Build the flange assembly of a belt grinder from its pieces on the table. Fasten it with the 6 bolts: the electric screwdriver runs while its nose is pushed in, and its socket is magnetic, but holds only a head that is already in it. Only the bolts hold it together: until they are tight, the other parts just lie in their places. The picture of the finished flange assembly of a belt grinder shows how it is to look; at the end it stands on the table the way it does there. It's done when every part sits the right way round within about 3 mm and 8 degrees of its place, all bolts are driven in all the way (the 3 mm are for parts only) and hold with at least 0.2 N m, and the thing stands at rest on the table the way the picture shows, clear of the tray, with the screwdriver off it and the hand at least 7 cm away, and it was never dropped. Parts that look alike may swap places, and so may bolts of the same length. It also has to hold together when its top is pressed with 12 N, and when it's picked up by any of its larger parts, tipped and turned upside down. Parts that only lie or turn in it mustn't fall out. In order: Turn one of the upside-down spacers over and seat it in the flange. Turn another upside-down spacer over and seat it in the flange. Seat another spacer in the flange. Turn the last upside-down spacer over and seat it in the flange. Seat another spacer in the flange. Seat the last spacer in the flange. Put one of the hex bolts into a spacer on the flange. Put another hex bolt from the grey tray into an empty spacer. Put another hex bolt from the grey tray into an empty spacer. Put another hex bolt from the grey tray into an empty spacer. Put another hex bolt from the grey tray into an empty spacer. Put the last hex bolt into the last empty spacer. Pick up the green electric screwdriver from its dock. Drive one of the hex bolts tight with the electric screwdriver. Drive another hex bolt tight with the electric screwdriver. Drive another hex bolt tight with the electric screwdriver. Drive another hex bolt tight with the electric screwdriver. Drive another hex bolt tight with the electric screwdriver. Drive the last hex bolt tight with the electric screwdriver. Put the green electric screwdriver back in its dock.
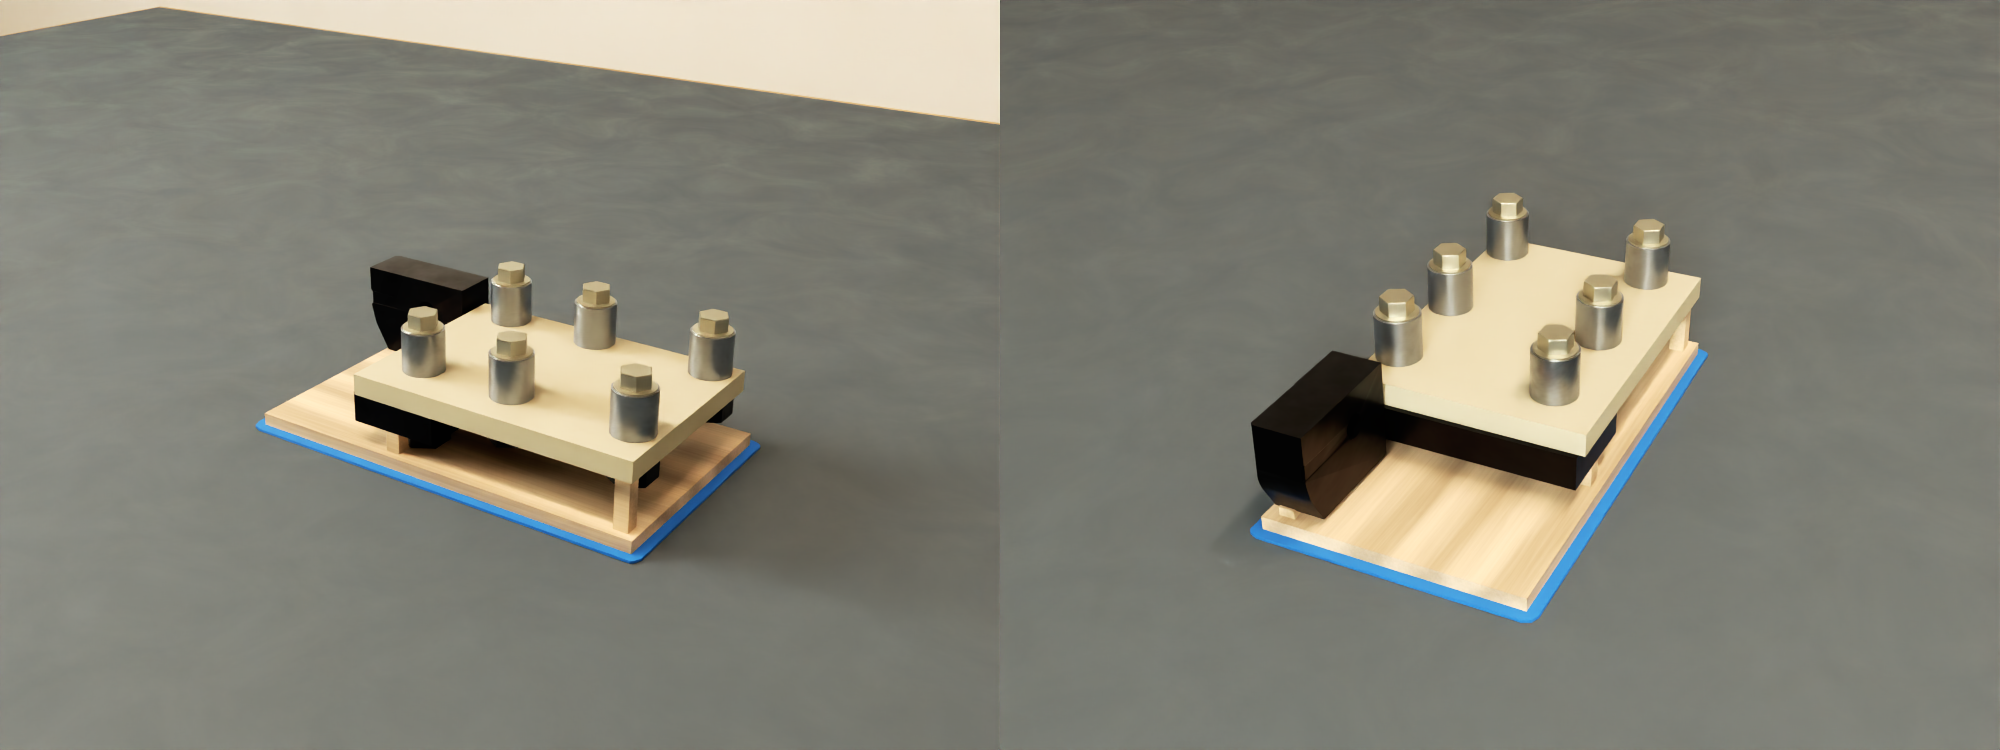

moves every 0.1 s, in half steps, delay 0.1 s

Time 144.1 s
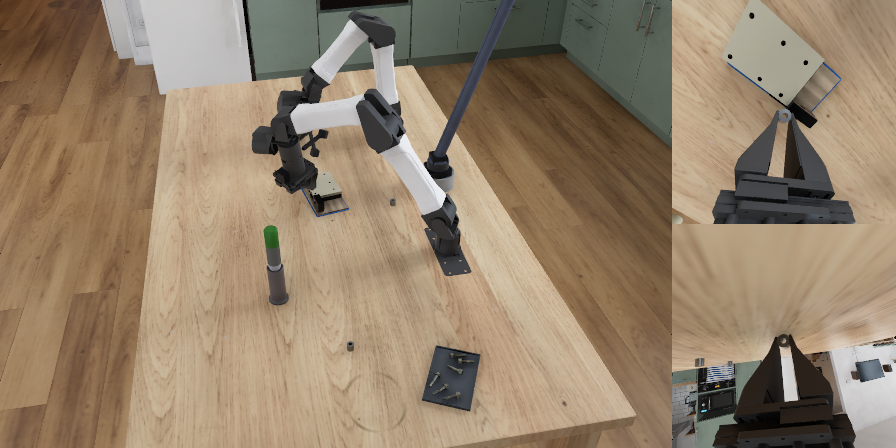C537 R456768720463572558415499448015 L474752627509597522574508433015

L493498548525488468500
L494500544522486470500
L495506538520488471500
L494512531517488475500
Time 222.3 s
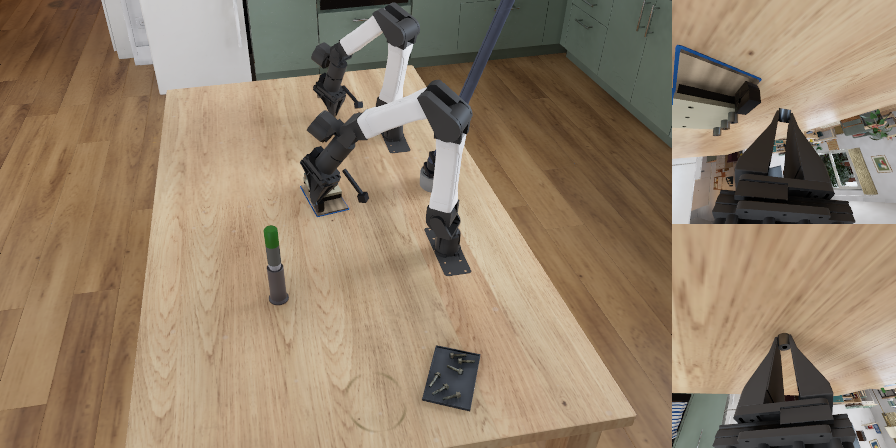C537 R486768761470593521438498422014 L476750610440578517444475421014

L534488596540510512500
L539488591541510510500
L541492581537510507500
L541496571534510505500
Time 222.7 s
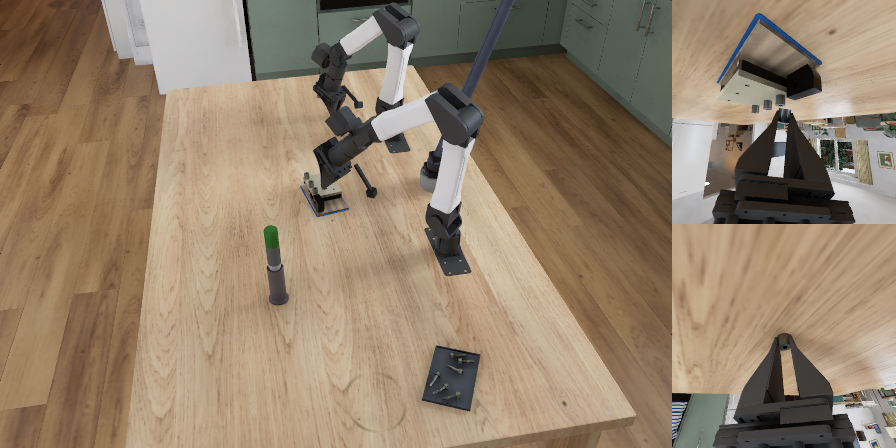C537 R486768761470593521438498422014 L483749628437566540441491420014

L533510551524508503500
L522526533514506501500
L513530517
L504522509
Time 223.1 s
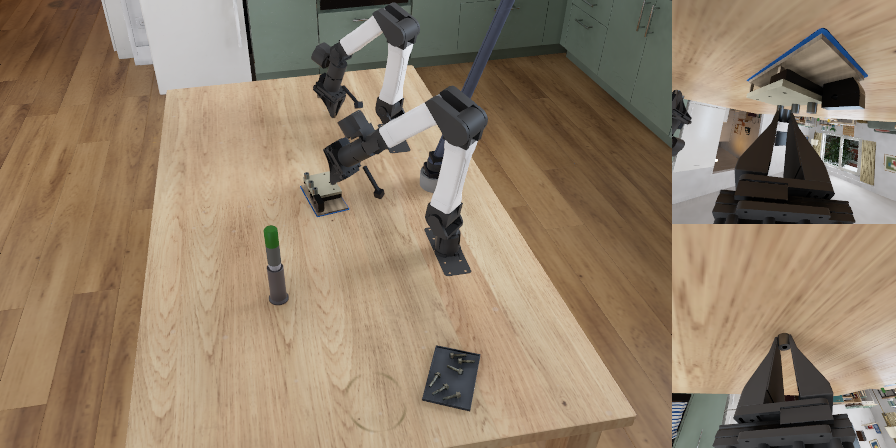C537 R486768761470593521438498422014 L489752636438560551437501422014

L503514505
hold
L504508501500500498500
hold
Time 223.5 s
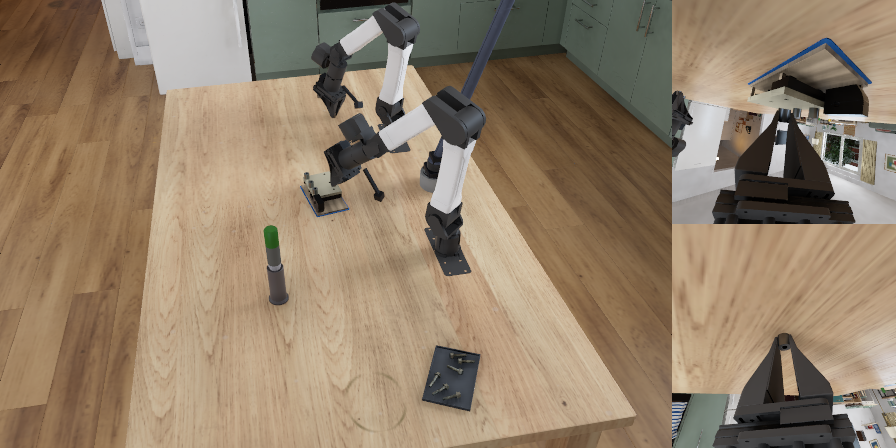C537 R486768761470593521438498422014 L489753637438559551437501422014

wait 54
L502510500
L500512500502500500500
L502504502504500501500
L501496504504500503500
L502506502502500500500
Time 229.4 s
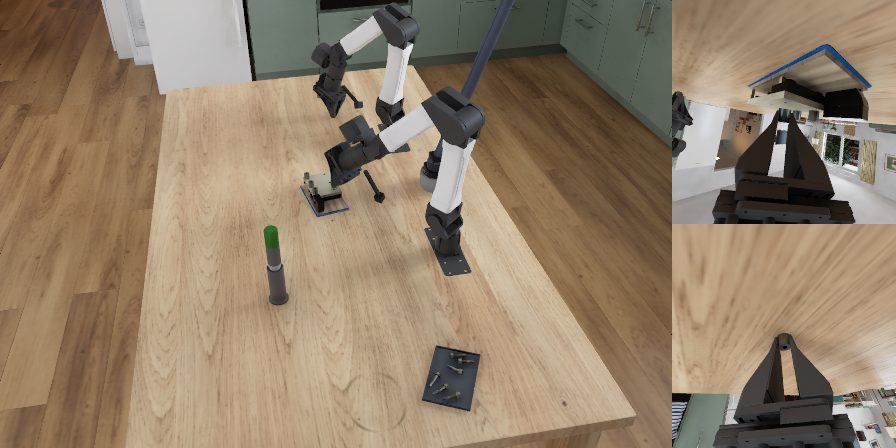C537 R486768761470593521438498422014 L489754636438559551437502422014

L500518500499500496500
L502520500497500495500
hold
hold
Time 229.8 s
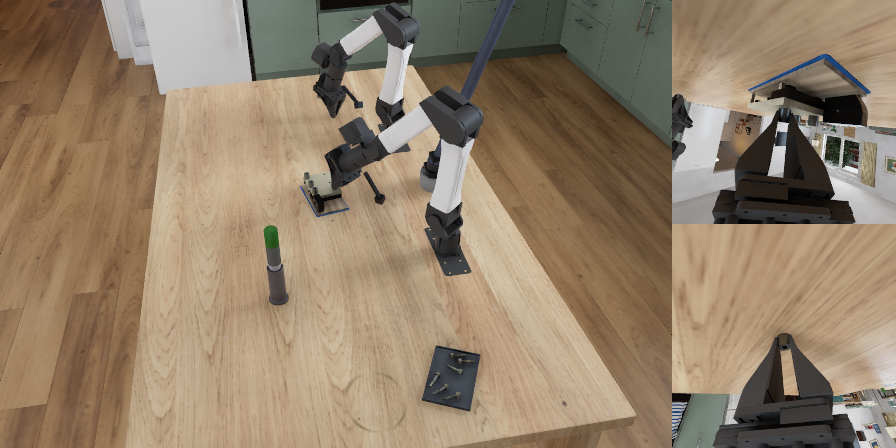C537 R486768761470593521438498422014 L489756637438560551437502422014

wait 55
R500504498 L500508500500500498516
R498484500500500500500
R496454501
R480428490502492502500
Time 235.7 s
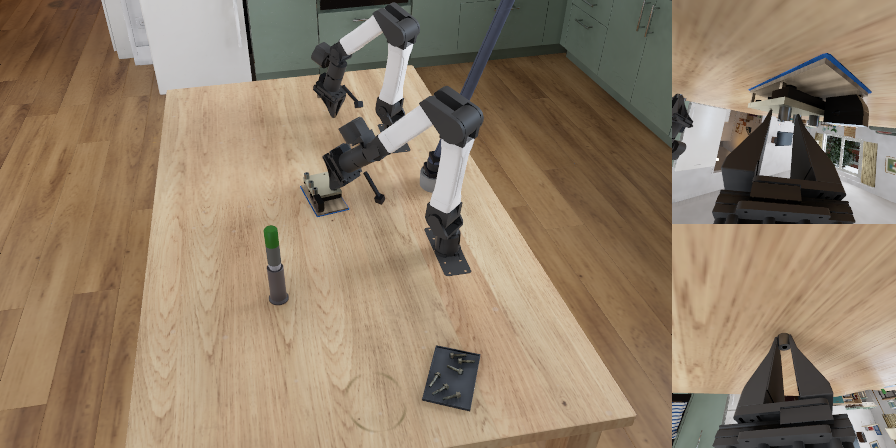C537 R486765760471594520438498422014 L489756637438560551437502422030

R460418474503480505500 L500508500
R448436453501470504500 L500488500
R443460438500464500500 L498458500500500500500
R441476425498462498500 L486432487502492500500
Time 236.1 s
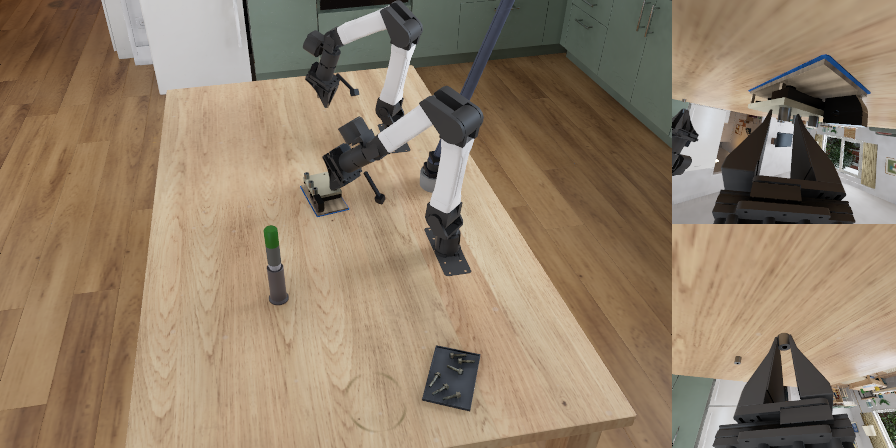C537 R479754754467593516449497414014 L489755636439561551437502422030

R440484419498460498500 L470420474504484501500
R445490414498460500500 L458436455502472498500
R450492409500458500500 L451462439499466494487
R456492402500458500500 L451480429500460490500
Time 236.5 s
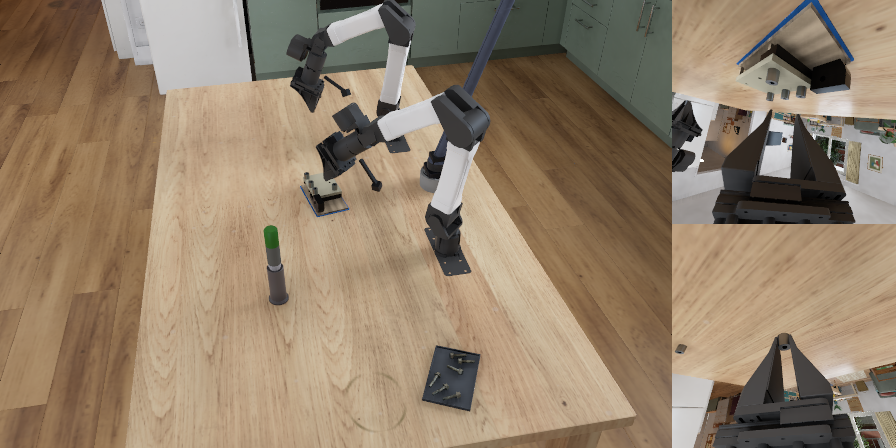C537 R467752736464593505478497403014 L483744628434563541450503414026

R463492399500458500500 L449484425502458490500
R472492395498458500500 L452486421502458492500
R479492390498458500500 L455488418500460492500
R486492385500458500500 L459490415500460492500
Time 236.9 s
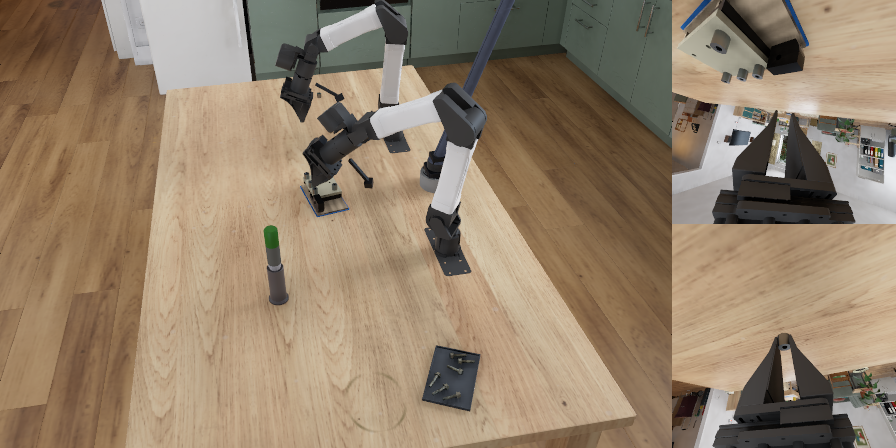C537 R461751718464593496502496400014 L475741616429566525471506404017

R494492385500458500500 L464490414502458492500
R502494382500458498500 L468492410503458493500
R510496384500458498500 L472492411503458493500
R519498383500460500500 L477494410502458492500
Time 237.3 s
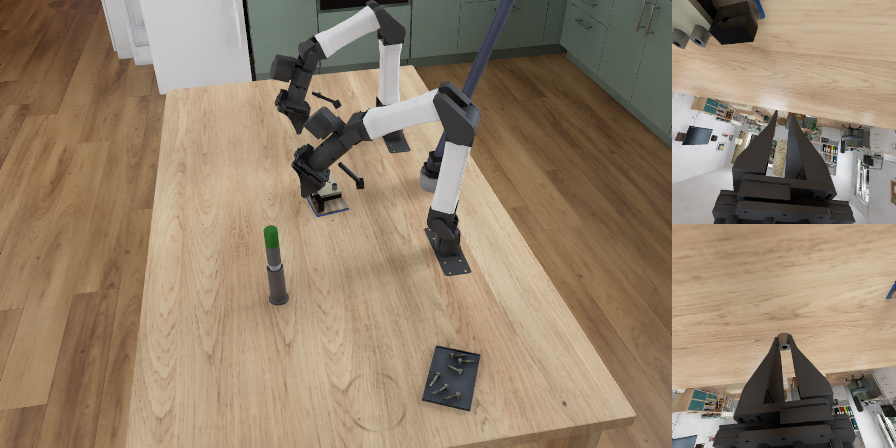C537 R460750696466593486530496405014 L468740599428569507498508400017

R526498385500460500500 L481494409501458494500
R532496386500460500500 L486494406501458494500
R538496389500460500500 L488492406503458494500
R547496395500462500500 L492494405503458494500
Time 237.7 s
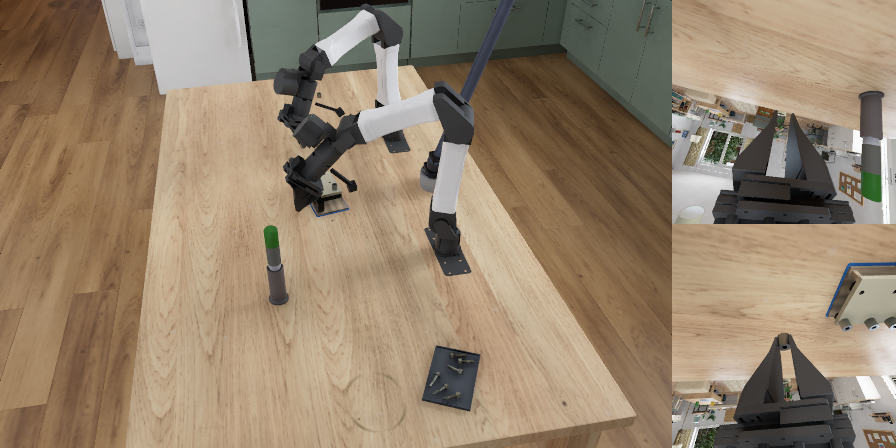C537 R466749674471593477554496416014 L465739581431572489525509404017

R554498400500462498500 L496494405503458494500
R557500403500464500500 L502496405501458494500
R559504407498466502500 L506496405501458494500
R558516422498470502500 L510498406503458496500
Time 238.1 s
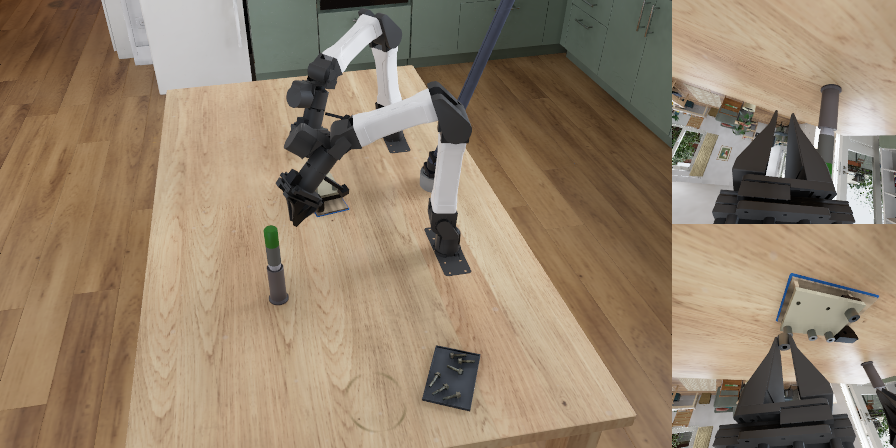C537 R476749655477593470573496432014 L465738563439574472550509414017

R555528437500474500500 L514500405503458496500
R543536455500480498500 L520502406503458496500
R529542477 L524502407501458496500
R516538493502494498500 L528502408501458496500
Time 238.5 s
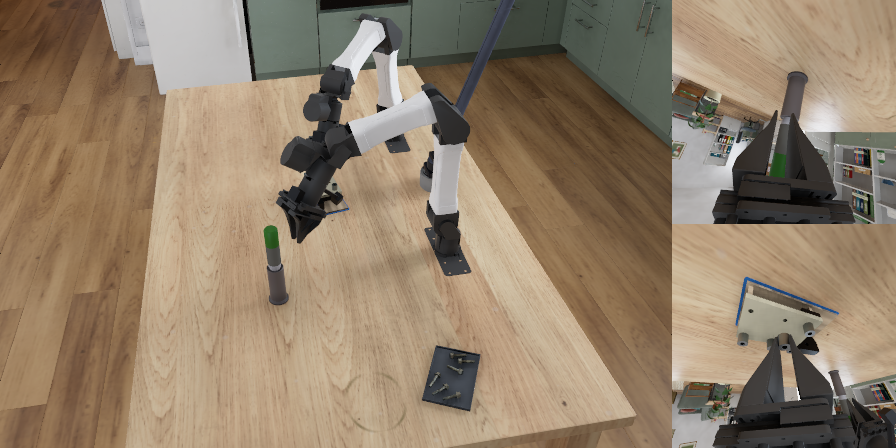C537 R486754644482592466583496444014 L469738544452576456574509433017

R506528499 L530502410501458496500
R500518500 L536504409503458496500
R500512500502500500500 L542504410503458496500
L547504413501458496500
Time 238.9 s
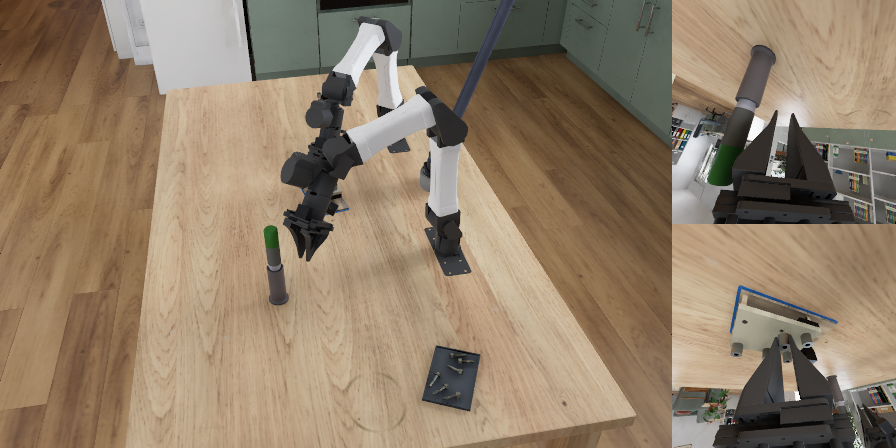C537 R487757644483593466583496445014 L474738529464577447588508453017

L549504416501458496500
L552506418500458498500
L556506419500458498500
L562508422500458498500
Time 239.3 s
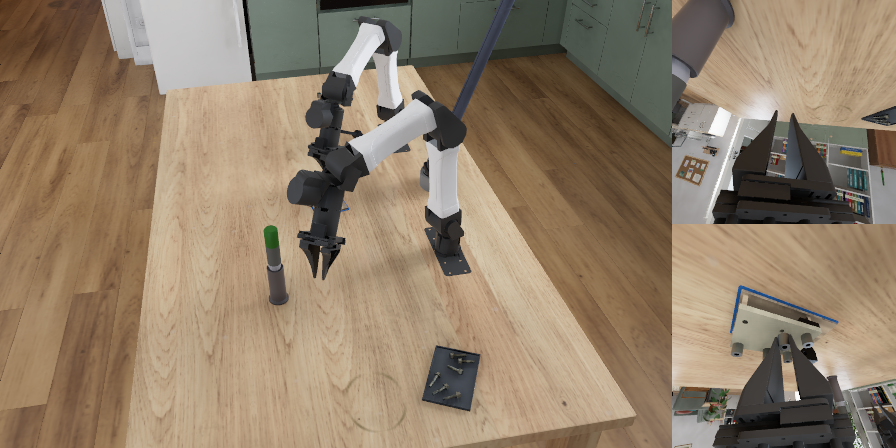C537 R487757644482593467583496445014 L484739513481578440597507478017

L563510425501458496500
L569512428501456496500
L571514430498458498500
L574514433498458498500
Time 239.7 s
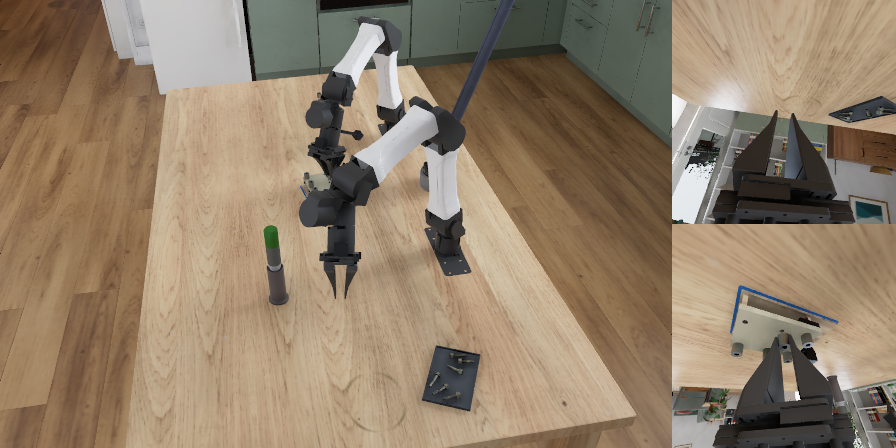C537 R487757644482593467583496445014 L498741497501578437599506509017

L577514438499458496500
L583516441501458496500
L586516445501458496500
L590516448498458498500
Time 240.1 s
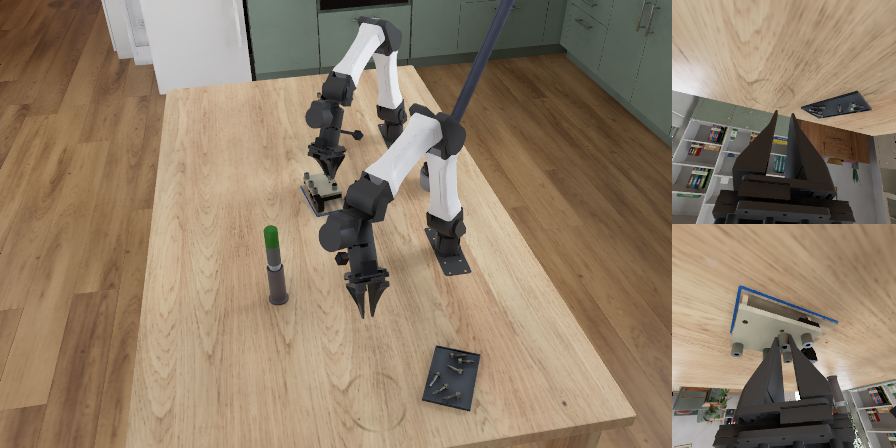C537 R487757644482593467583496445014 L511744487517577439595504532017

L593518451496458497500
L596520455497458495500
L597524462499458496500
L600530466501458496500
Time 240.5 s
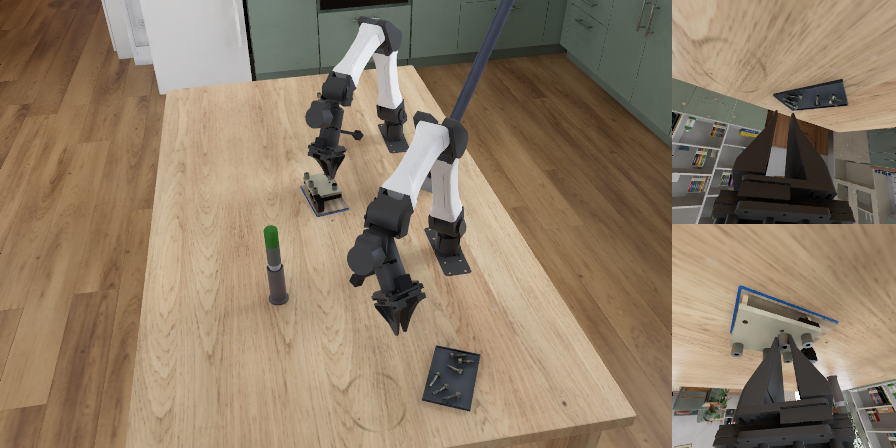C537 R487757644482593467583496445014 L529746478534576444583504556017

L601532473501458496500
L594534479499462494500
L582540487499468496500
L560544493501478496500
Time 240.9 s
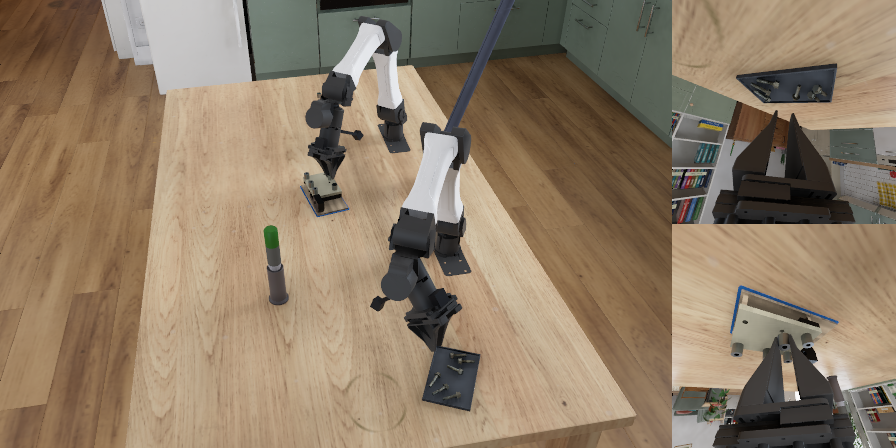C537 R487757644482593467583496445014 L547751473549574454566503575017

L539546499503486496500
L520538502
L507528503
L504516501500498500500
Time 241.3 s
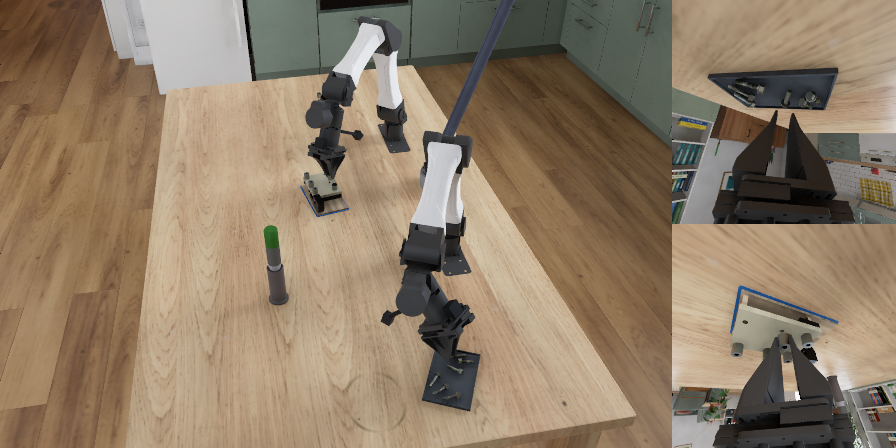C537 R487757644482593467583496445014 L552758473552574458560502580017

L506512501
hold
hold
hold
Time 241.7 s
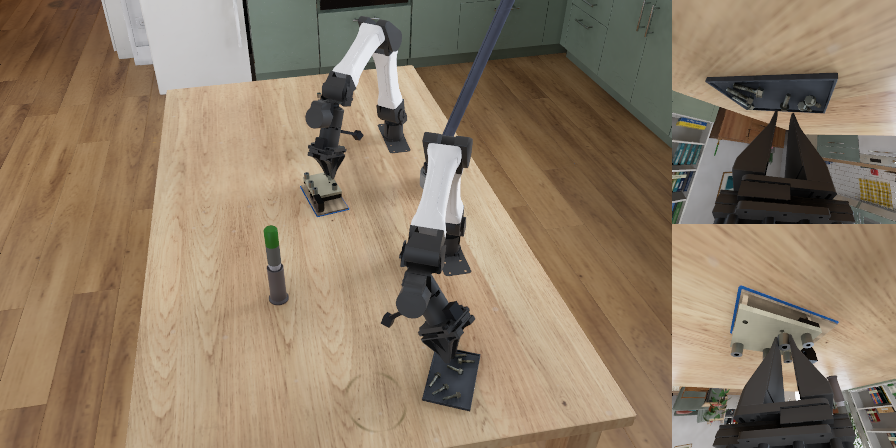C537 R487757644482593467583496445014 L553759473552574458560503580017

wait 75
L502508500
R498512500502496500500 L504518499
R496514497502492502500 L507530495500500498500
R495504495499492504500 L505538497
R495496495497494506500 L506536501
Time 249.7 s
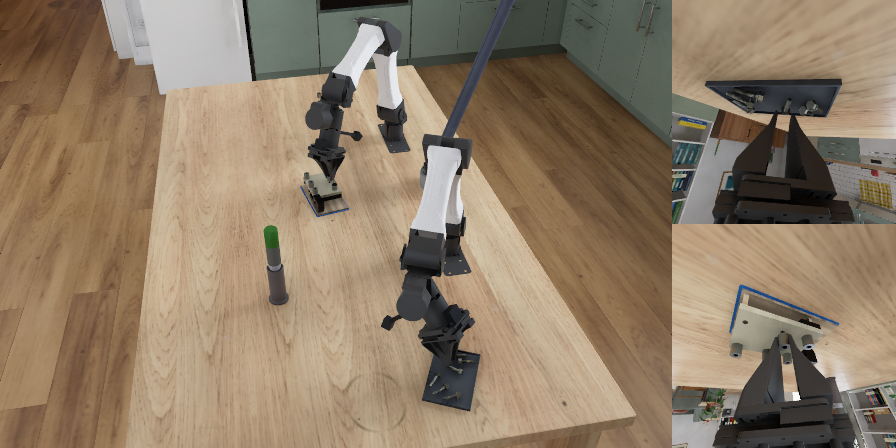C537 R486757643482592466585497447014 L553761472552574457560504580017

R498510498502496500500 L506526503
R500526502505498497500 L506518501
R502526502505498497500 L506514501
R502516500502498498500
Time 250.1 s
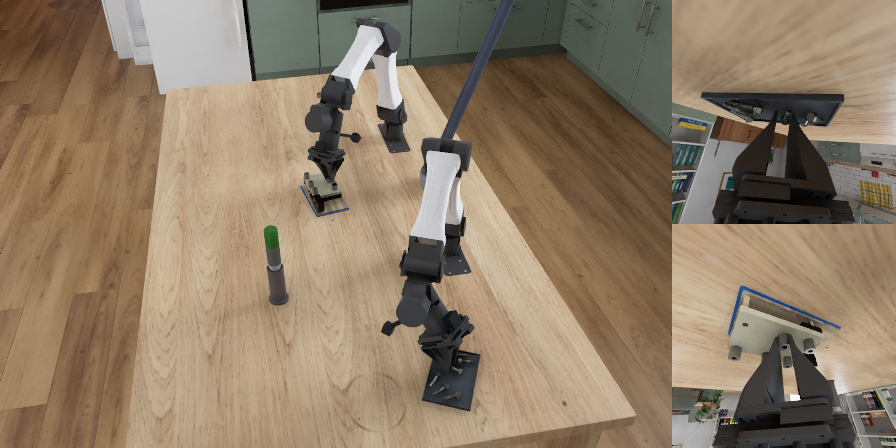C537 R486760643483593467586498448014 L553764471552574457560504580017

hold
L506510503502498498483
hold
hold
hold
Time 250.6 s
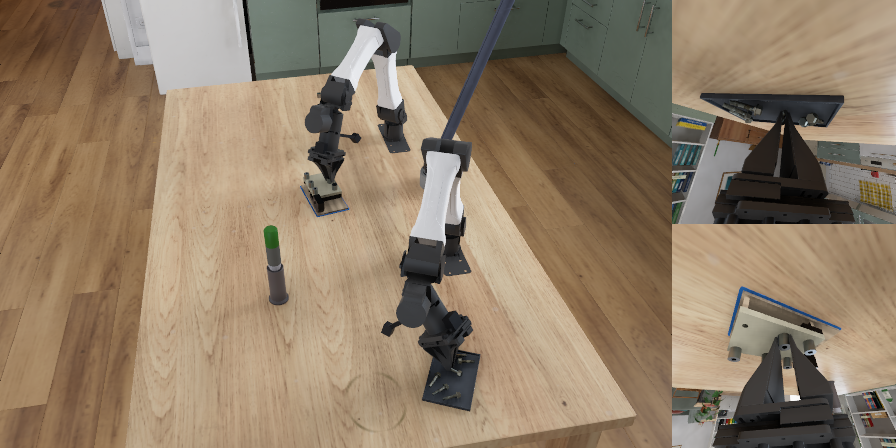C537 R486760643483593468586498449014 L553765471552574457560504580005

hold
hold
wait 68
R500512500502498498516
hold
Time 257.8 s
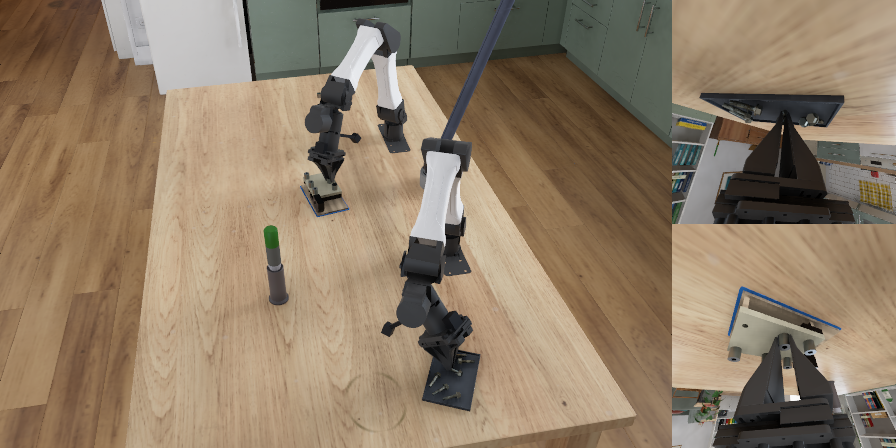C537 R486760643483593467586498449014 L553765471552574457560504580005

hold
R502512498
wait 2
R500502498500500498500
R498470498498500500500
R492442500498502500500
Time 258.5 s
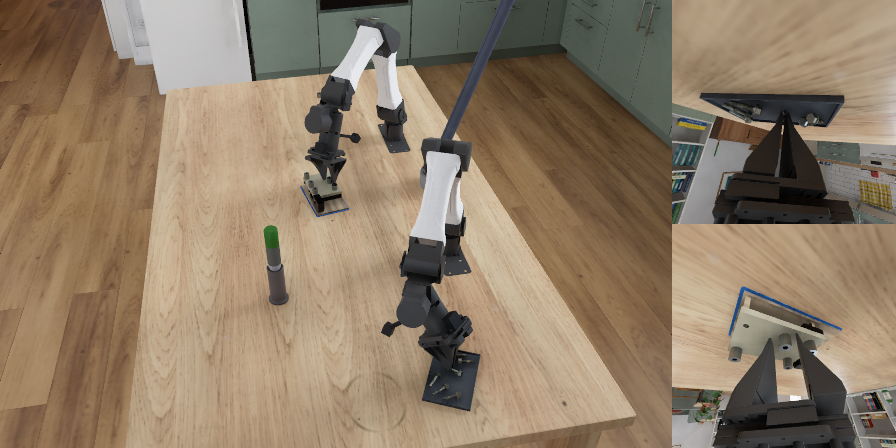C537 R486760644483593468586498449030 L553765471552574457560504580005

R471430513496512501500
R445438530496522501500
R427462549496528501500
R419480560498532500504
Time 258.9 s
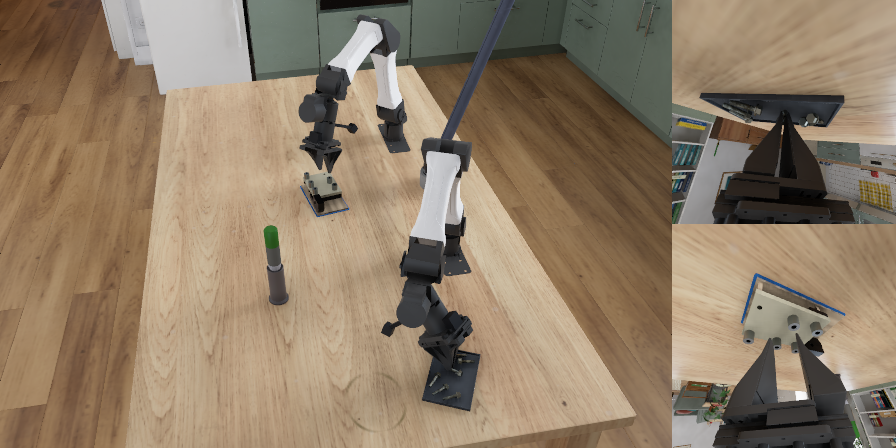C537 R479750648481593470580498441030 L553765471552574457560504580005

R415492569498534500500
R415494571498536502500
R420502578498536502500
R422504587500536500500
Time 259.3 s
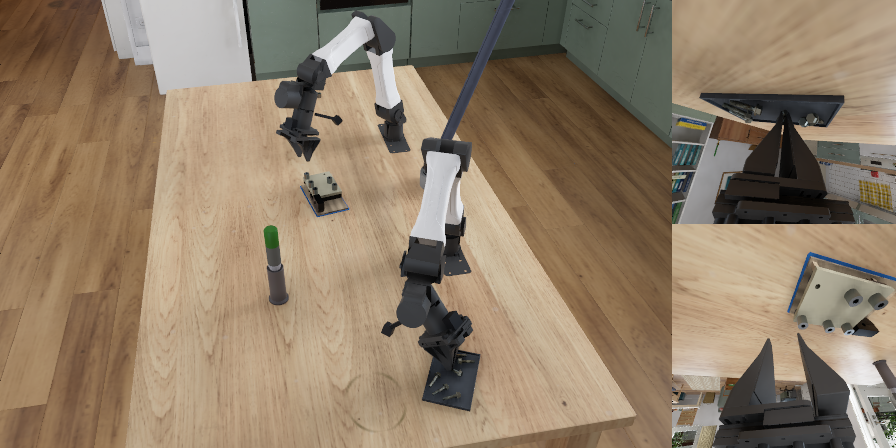C537 R465749660474593474567498426034 L553765471552574457560504580005

R427506592500536500500
R432506597500538500500
R437506602500538500500
R443504605500536500500
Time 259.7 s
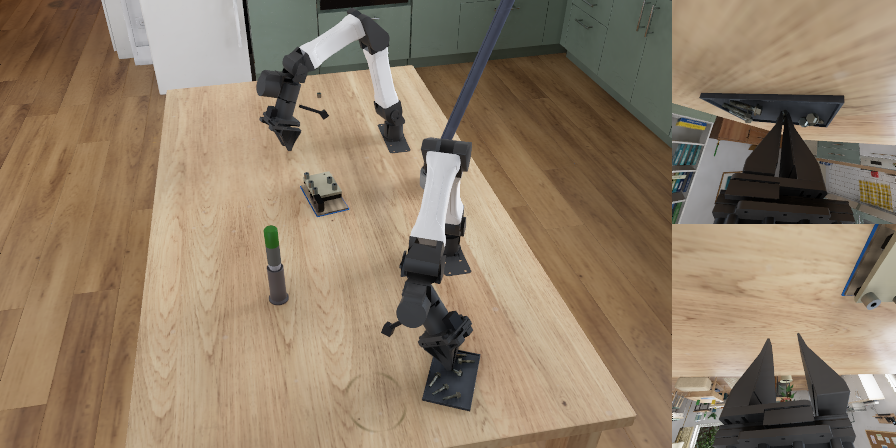C537 R451750678469593481547498412034 L553765471552574457560504580005

R450504609500536502500
R456504612500536502500
R462506613500536502500
R472508615500536500500
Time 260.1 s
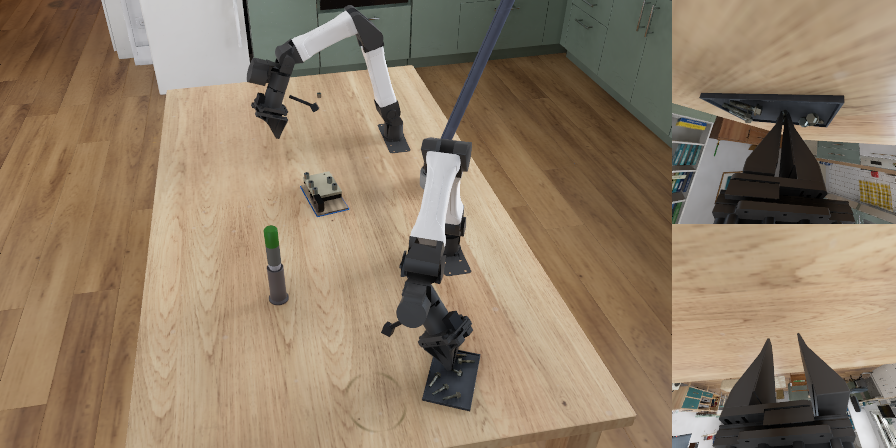C537 R441750701464593490522498403034 L553765471552574457560504580005

R478506616500536500500
R483506617500536500500
R487504618500536500500
R496504617500536502500
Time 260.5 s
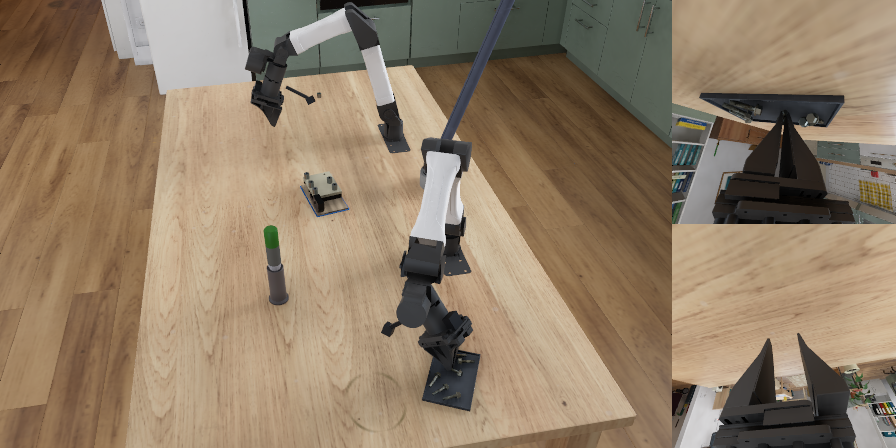C537 R438751724463593498499498400034 L553765471552574457560504580005

R503504619500536502500
R512508618500536500500
R520510616500536498500
R523508614500536500500
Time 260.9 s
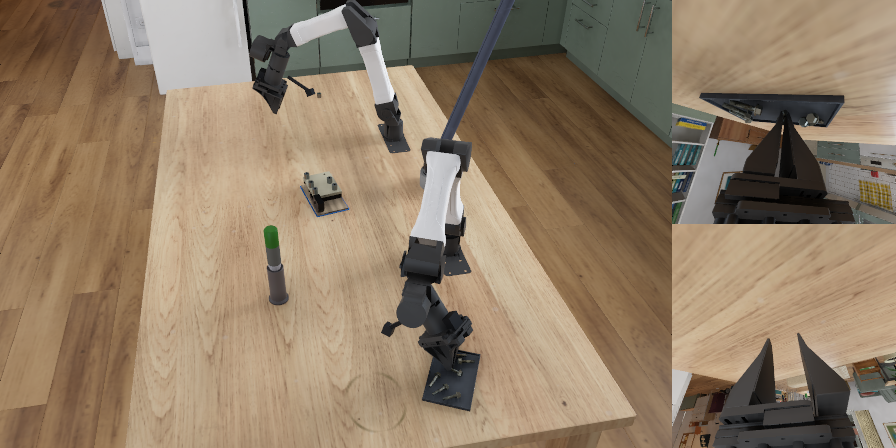C537 R439752744463593506478497402034 L553765471552574457560504580005

R529504616500536502500
R535502615502536502500
R541504612500534500500
R548506611500534500500
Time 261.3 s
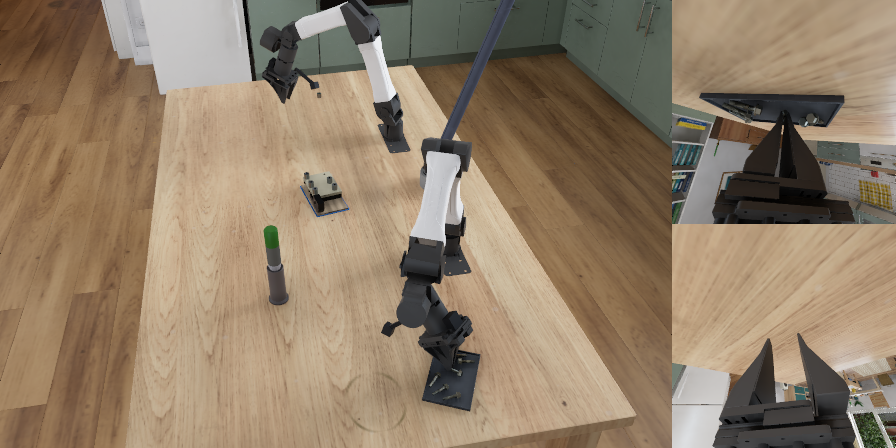C537 R447753768466593515454498411034 L553765471552574457560504580005

R555506606500534500500
R562506600500534500500
R563506594500534500500
R565510586500532500500
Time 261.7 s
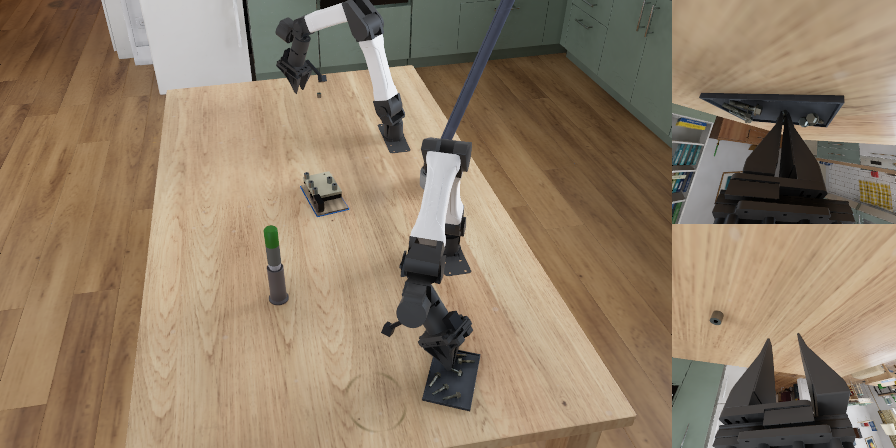C537 R457753785470593522437498422034 L553765471552574457560504580005

R564520571498528500500
R559528554498524498500
R546536537498518498500
R530538522
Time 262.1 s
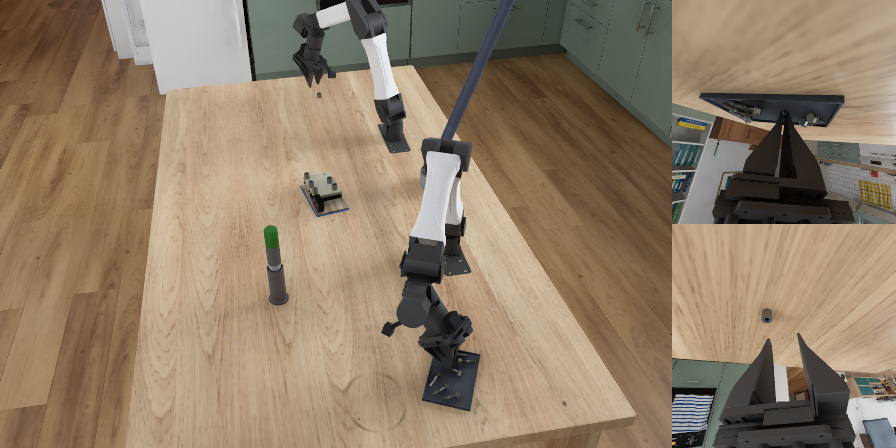C537 R469755799474593527424497435034 L553765471553574457560504580005

R515532509
R506522501
hold
R502512498498500500500
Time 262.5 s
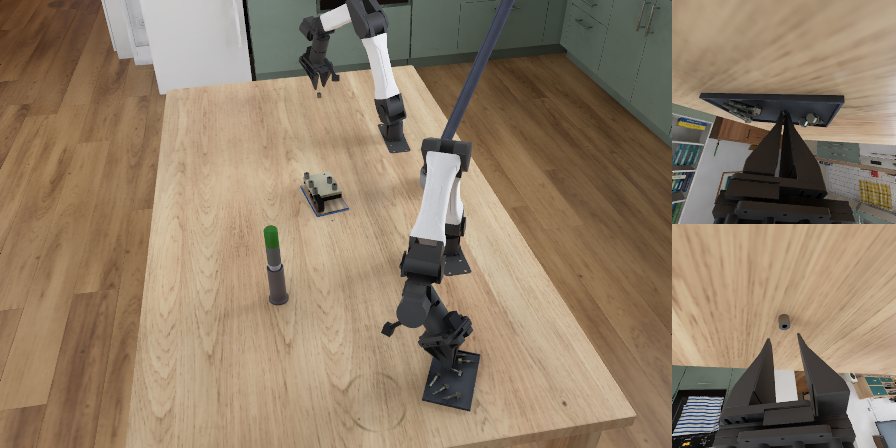C537 R472759802476593528421498438034 L553765471553574457560504580005

hold
R500512498
hold
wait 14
R497522495
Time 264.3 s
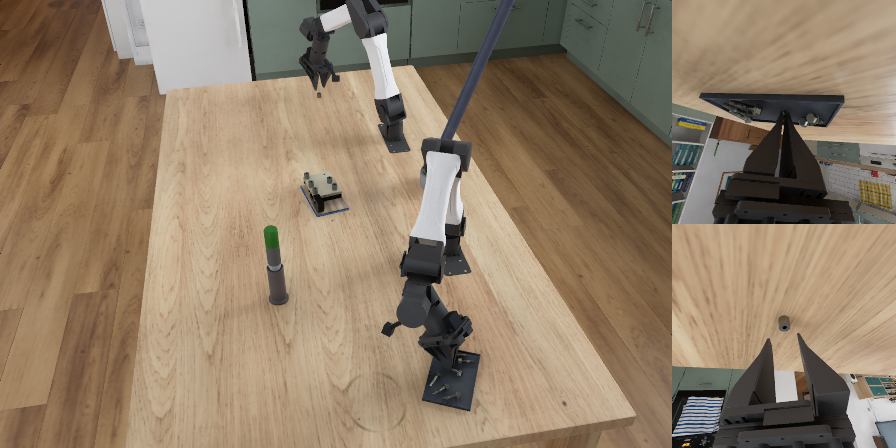C537 R472760802476593527421498439034 L553765471553574457560504580005

R493536493
R495542493
R497540495
R499532496
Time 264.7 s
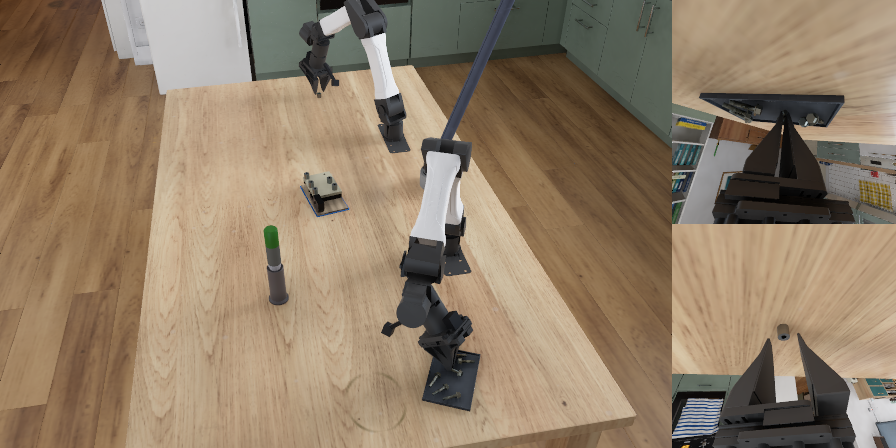C537 R472765801476593527421497438034 L553765471553574457560504580005

R499526496
R499518496500500498500
hold
hold
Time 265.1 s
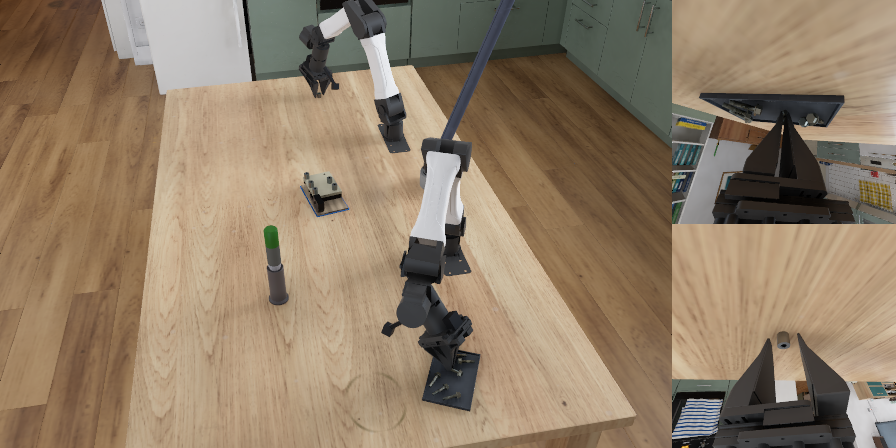C537 R471767801475593528421498438034 L553765471553574457560504580005

R500512498498500500500
R500510498498500500476
R501510496
hold
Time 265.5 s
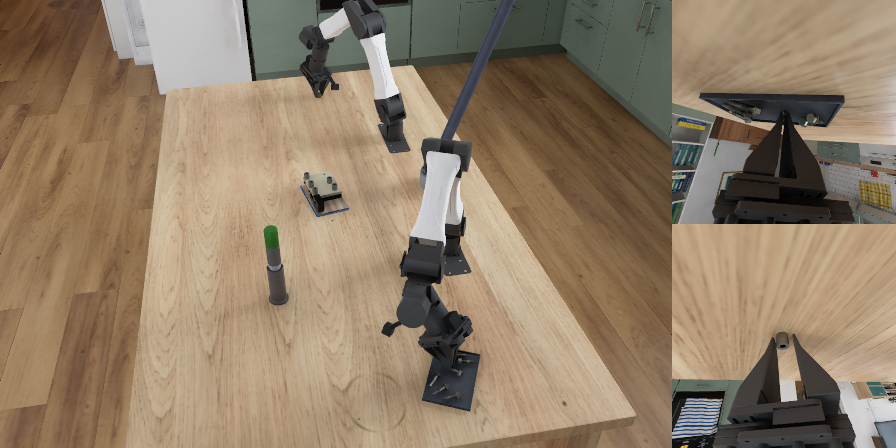C537 R471767802475593528421498438015 L553765471553574457560504580005

hold
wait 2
R500510498498500500490
hold
hold
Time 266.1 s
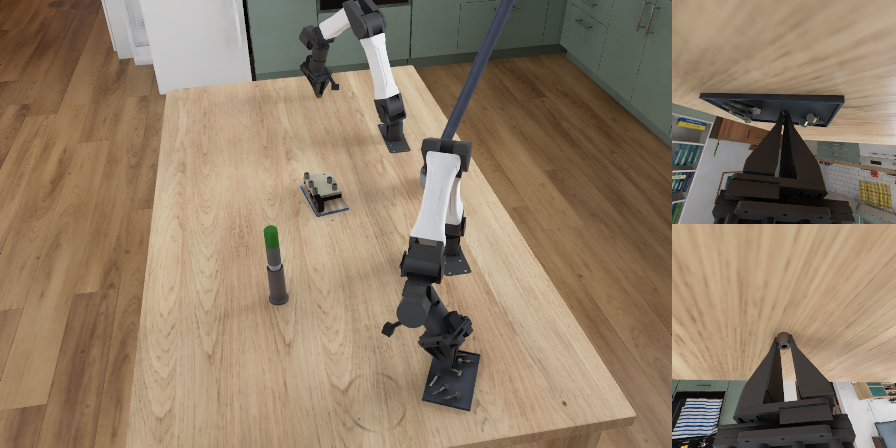C537 R471767801475593528421498438015 L553765471553574457560504580005

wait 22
R499506496
R498482498500500500500
R496448499
R481424484502494502500
R460412466505486505500 L504510503502500498500
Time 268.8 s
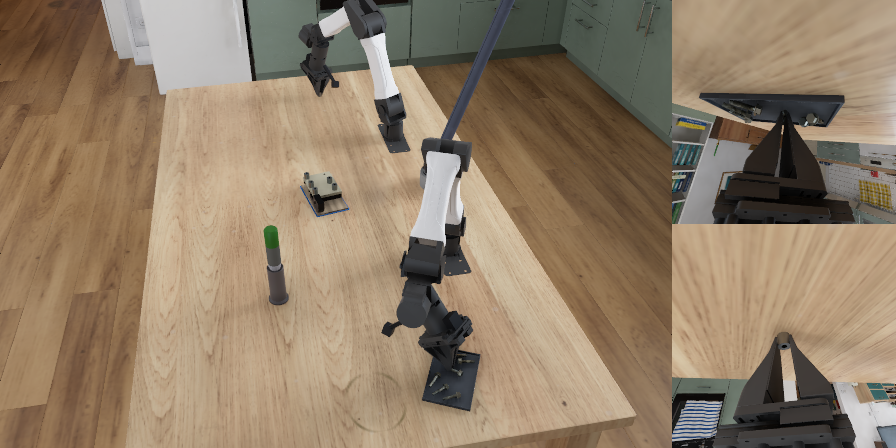C537 R471764800477594526422498438015 L553765471553574457560504580005

R444426444505478505500
R436444431503472505500
R439468415502470502500
R443484403500468500500
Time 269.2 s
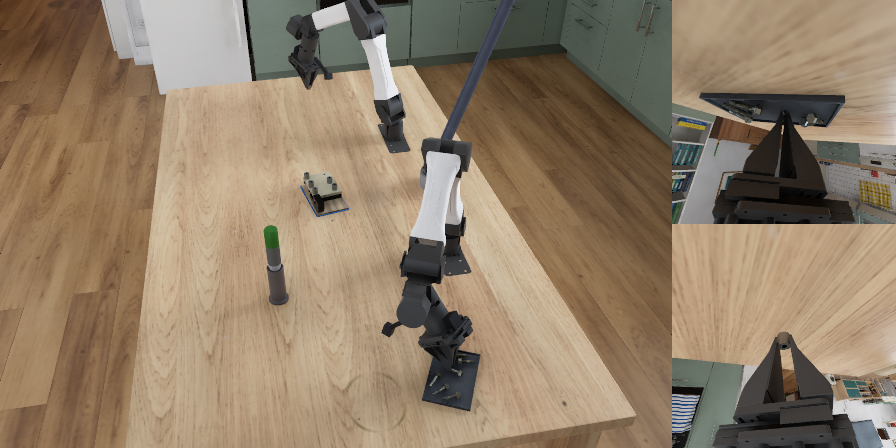C537 R461753789471593523432498427015 L553765471553573457560504580005

R446490398500466500500
R453492393498466500500
R460492392498466500500
R464492391500466500500
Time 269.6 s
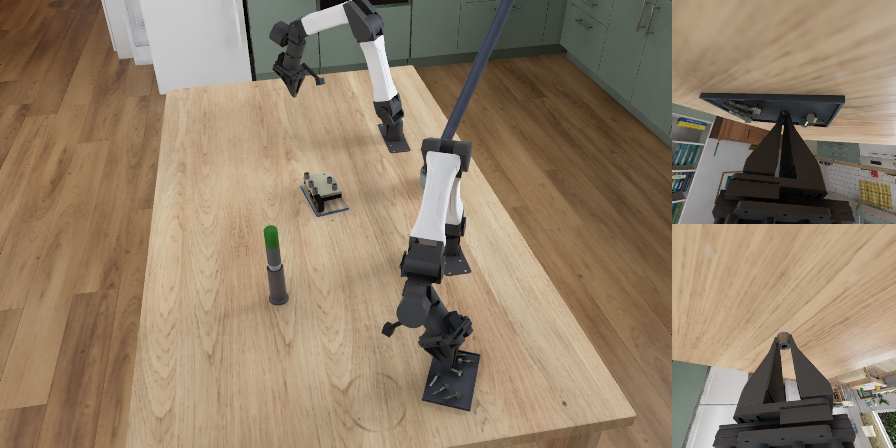C537 R450752770467593516450497413015 L553765471553573457560504580005

R471492388500466500500
R477494388500466500500
R483492389500466502500
R487490388500464502500
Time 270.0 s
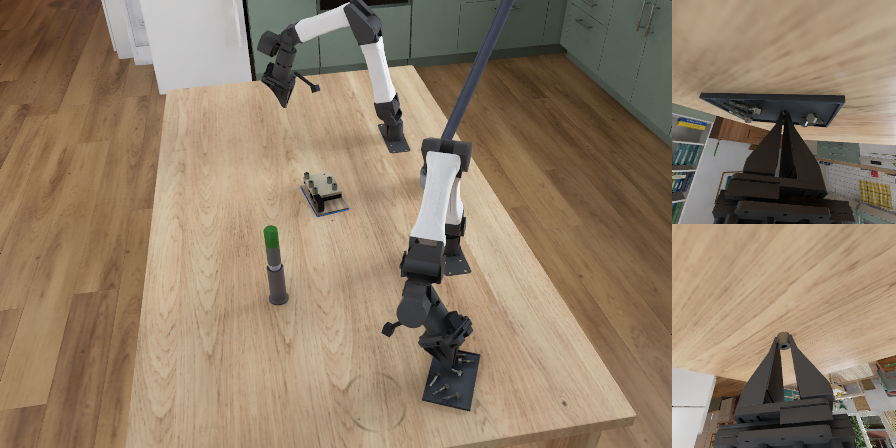C537 R444752746464593507473497404015 L553765471553573457560504580005

R491490386500464502500
R498492385500464502500
R508492385500464500500
R514492385500464502500
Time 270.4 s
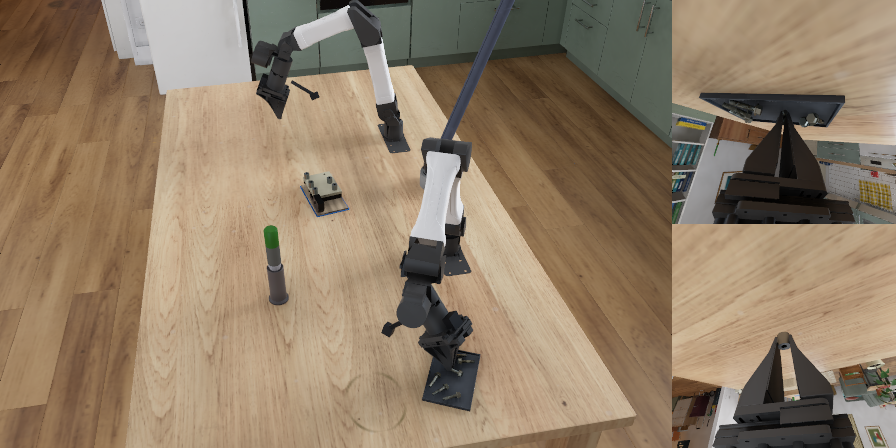C537 R442751727464593499494497400015 L553765471553573457560504580005

R520492386500464502500
R526492387500464502500
R532490390500464502500
R539490392500464502500
